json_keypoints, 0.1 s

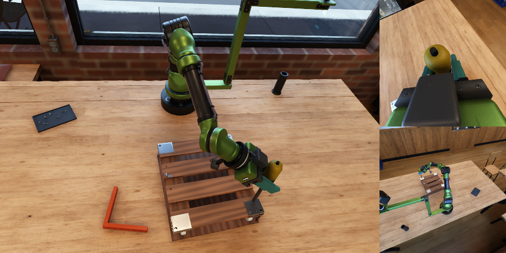R 537 188 210, 21 79 -58, 97 -26 0, 40. Camera 837 -120 778, -66 14 -74, 12 99 8
{"arm": {"points": [511.9, 93.3, 279.8, 507.9, 195.5, 210.2, 566.0, 179.9, 210.0]}}

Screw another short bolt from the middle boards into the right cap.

{"arm": {"points": [511.2, 93.3, 277.8, 515.0, 193.5, 208.3, 557.6, 182.0, 208.1]}}
